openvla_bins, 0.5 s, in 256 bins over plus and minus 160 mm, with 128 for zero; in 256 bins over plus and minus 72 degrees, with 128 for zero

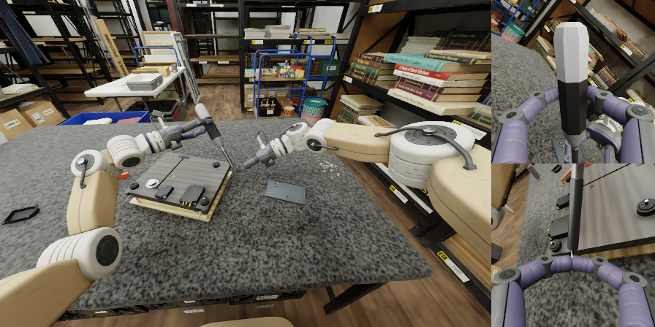R -39 26 544, -87 46 18, 14 -12 98, 0, tips 0 -7 130, 0 5 131. L -125 -125 535, 77 -41 49, 43 -23 -87, 25, tips 0 21 145, 0 -21 146. Base. Head -4 39. Camera 1254, 0 -77 -63

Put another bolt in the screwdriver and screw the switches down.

131 137 128 128 128 128 0 128 127 128 128 128 128 128 128 128 128 128 128 20 128 128 128 128 128 128 128 128 128 128 128
